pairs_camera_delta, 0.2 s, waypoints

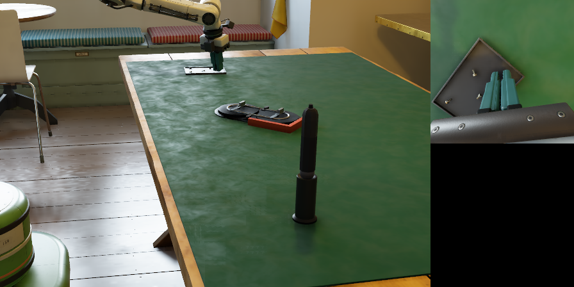R 10 -279 2406, 13 85 52, 84 19 -51, 6. Base. Camera 578, 0 -94 -34

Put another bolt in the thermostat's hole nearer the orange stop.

position x=+1 y=-12 z=-12 rotation rx=+0.0 ry=+1.7 rz=+0.6 grip=+1
